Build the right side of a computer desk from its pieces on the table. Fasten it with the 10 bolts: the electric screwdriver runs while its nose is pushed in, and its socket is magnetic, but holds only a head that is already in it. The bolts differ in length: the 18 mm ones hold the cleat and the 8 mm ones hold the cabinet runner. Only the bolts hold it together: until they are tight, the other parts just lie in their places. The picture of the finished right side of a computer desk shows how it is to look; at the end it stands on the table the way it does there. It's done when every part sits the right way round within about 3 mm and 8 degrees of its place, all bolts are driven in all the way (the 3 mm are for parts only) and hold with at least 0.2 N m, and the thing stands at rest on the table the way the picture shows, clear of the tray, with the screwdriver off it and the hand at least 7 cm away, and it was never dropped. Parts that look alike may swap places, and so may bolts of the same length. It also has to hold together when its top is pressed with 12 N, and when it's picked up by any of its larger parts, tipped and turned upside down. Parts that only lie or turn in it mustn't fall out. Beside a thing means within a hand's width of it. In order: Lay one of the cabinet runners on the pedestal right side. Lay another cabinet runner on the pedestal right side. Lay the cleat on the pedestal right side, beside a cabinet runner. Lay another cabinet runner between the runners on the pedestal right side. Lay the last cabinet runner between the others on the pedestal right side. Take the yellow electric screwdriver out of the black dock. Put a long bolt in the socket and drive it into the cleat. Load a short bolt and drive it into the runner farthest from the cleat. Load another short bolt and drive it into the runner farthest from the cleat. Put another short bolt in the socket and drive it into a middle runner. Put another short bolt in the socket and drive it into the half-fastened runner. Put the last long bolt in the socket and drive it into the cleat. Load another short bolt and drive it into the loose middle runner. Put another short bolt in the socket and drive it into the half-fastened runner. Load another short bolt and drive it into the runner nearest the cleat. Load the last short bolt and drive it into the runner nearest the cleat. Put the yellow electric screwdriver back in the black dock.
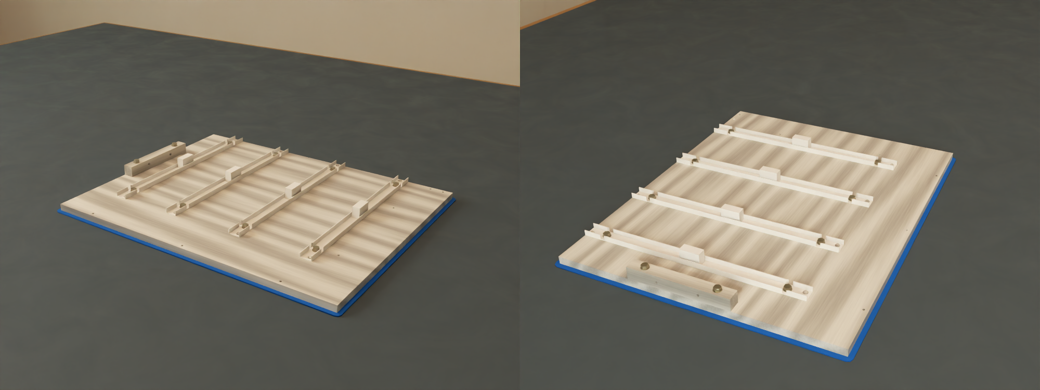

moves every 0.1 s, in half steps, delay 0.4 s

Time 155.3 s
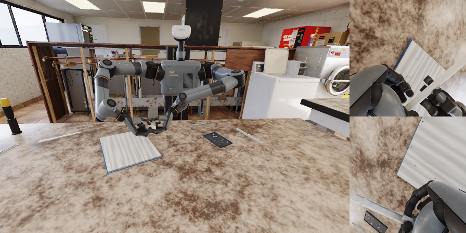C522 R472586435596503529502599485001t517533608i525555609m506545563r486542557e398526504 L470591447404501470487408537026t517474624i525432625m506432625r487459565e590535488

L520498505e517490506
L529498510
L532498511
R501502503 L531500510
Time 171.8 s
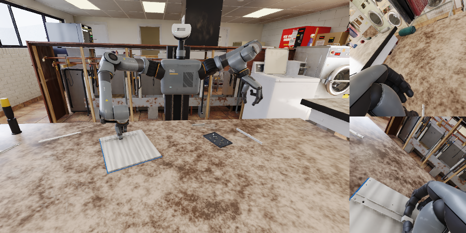C522 R424616454496600499468499595001t517533608i525554609m506545563r486542557e408516493 L599557454500600500419500558026t517474624i525432625m506432625r487459566e628493542

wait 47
Rt501505498i500496498
Rt500502499i500499499
Rt500499500i500501500
Rt500497500i500505500m500499502r500499502
Ri500506500
hold
Rt500498500i500504500m500500505r500499504
R502498501t500496500i501506500m500499507r500499506
R502496501t500497500m500499507r500499506
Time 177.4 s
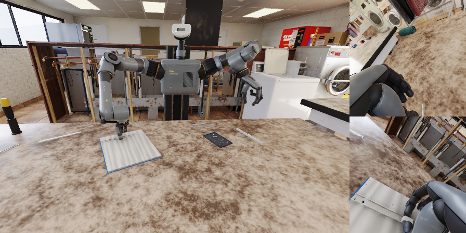C522 R424616454496600500468499595004t517531608i525558609m506544564r487542558e408516493 L599557454500600500419500558026t517474624i525432625m506432625r487459566e628493542

R500492500i500503500m500500505r500500504
R500484500
R500474500m500501502r500500501
R500464500m500500501r500500501
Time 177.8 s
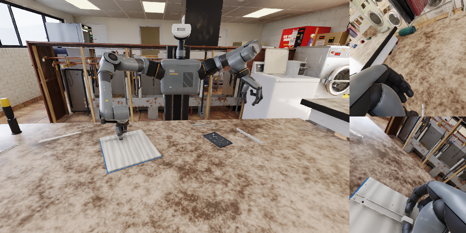C522 R424616455496600500468499595009t517528608i525564609m506543570r487540563e408516493 L599557454500600500419500558026t517474624i525432625m506432625r487459566e628493542

R501456503
R500454500
R498460499
R499468497
